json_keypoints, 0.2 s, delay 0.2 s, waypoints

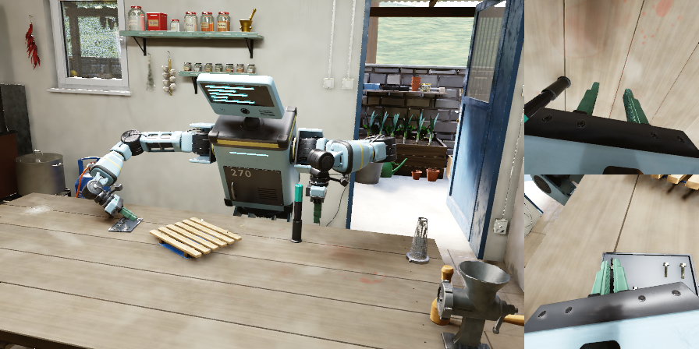R 305 -490 19, -33 69 -64, 90 43 0, 8. L 449 332 172, 0 0 -100, 100 0 0, 44. Base. Camera 1818 453 691, -94 -22 -26, -24 97 3
{"right": {"points": [344.6, -572.5, 95.8, 292.0, -495.8, 18.6, 317.5, -483.6, 18.5]}, "left": {"points": [449.0, 331.6, 291.7, 480.6, 331.9, 171.6, 416.8, 332.0, 171.8]}, "base": [0.0, 0.0, 0.000]}

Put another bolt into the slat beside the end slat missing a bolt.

{"right": {"points": [344.7, -571.7, 114.8, 297.0, -492.7, 37.3, 315.5, -484.3, 37.3]}, "left": {"points": [449.0, 331.4, 291.9, 480.5, 331.6, 171.8, 416.7, 331.8, 171.9]}, "base": [0.1, -0.9, 0.000]}
